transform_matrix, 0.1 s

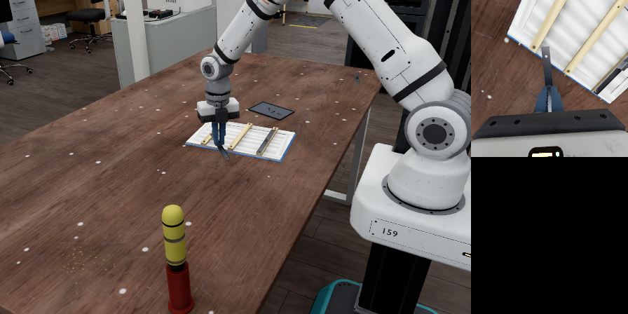R -33 -549 59, 0 0 -100, -71 71 0, 7. Base. Camera 856 -45 603, -77 -39 -51, -45 89 0
matrix: -0.708 -0.706 0.003 -0.033 -0.706 0.708 0.003 -0.549 -0.005 0.000 -1.000 0.059; gripper: 0.007
base: 0.000 0.000 0.000

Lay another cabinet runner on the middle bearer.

matrix: -0.871 -0.491 -0.004 -0.082 -0.491 0.871 -0.001 -0.547 0.004 0.001 -1.000 0.060; gripper: 0.000
